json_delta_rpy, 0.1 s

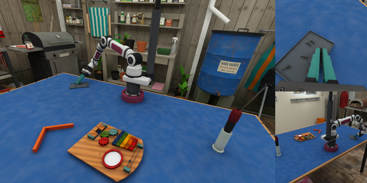R 7 -516 17, 74 -25 -63, -32 -95 0, 6. Camera 786 292 485, -85 -28 -46, -34 94 7

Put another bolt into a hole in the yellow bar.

{"arm": {"position": {"x": 0.0, "y": 0.0, "z": 3.0}, "grip": 0.00}}
